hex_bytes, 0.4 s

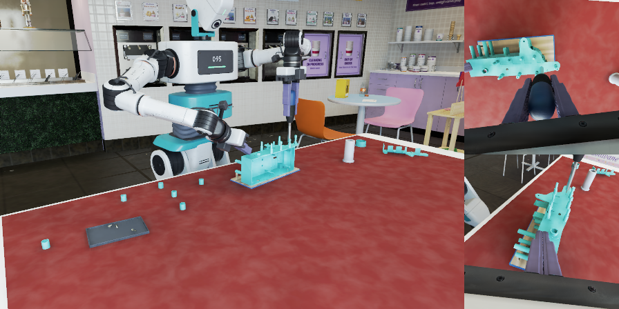R 51 335 1124, 49 53 69, 81 0 -58, 0. L 217 223 1249, 1 100 -1, 69 0 72, 35. Base. Camera 462, 0 30 95, 100 1 0

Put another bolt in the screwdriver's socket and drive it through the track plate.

800800800800800800F6A7FD7FC834800800800CE4800800800
